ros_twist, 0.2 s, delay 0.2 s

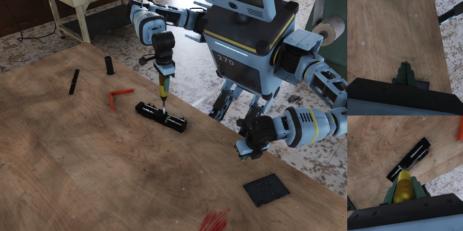R 471 -117 209, 0 0 -100, -34 -94 0, 35. L 456 303 81, -12 -21 -97, -87 48 0, 2. Base. Camera 1092 535 879, -53 -50 -68, -70 72 1

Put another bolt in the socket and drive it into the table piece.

right_twist: {linear: {x: 0.001, y: 0.000, z: -0.004}, angular: {x: 0.00, y: 0.00, z: 0.00}}
right_gripper: {position: 0.025}
left_twist: {linear: {x: 0.058, y: -0.221, z: 0.020}, angular: {x: -0.93, y: 0.28, z: 0.73}}
left_gripper: {position: 0.000}
cmd_vel: {linear: {x: 0.000, y: 0.000}, angular: {z: 0.00}}
